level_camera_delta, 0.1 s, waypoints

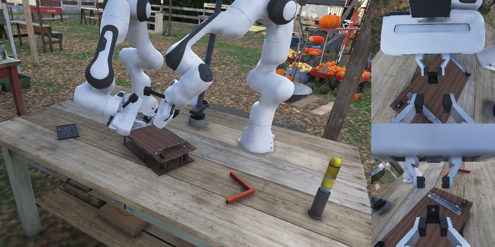R -135 449 944, 95 30 0, -11 32 -94, 19. L -83 412 926, -60 73 33, 13 -32 94, 28. Camera 648, 3 43 90, 100 -8 0

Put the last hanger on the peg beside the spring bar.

R500500500500500500481 L496506503500501500500
